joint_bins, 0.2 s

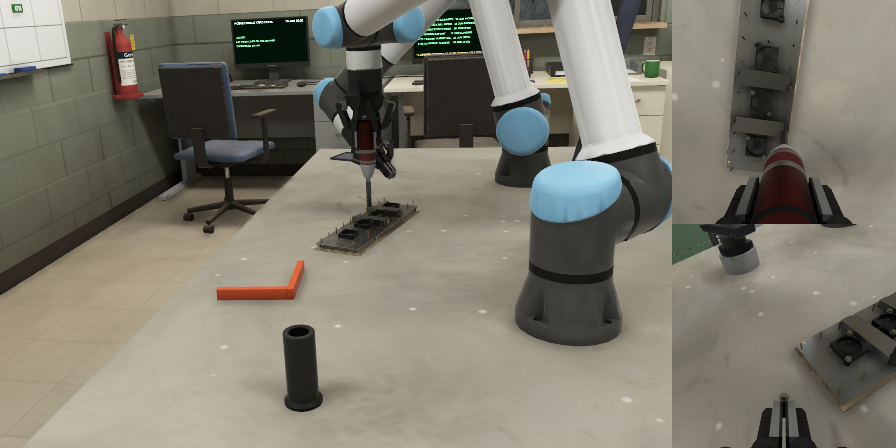R joints -7 17 117 86 65 32, 401 -225 81, -61 50 -62, 71 69 -15, 2. L joints 42 20 91 111 90 -58, 427 -86 186, 0 0 -100, 98 -17 0, 36. Camera 209 1367 463, 19 -93 -31, -98 -18 -5

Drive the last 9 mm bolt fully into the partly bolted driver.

142 139 126 127 111 114 3 128 128 129 128 128 128 80
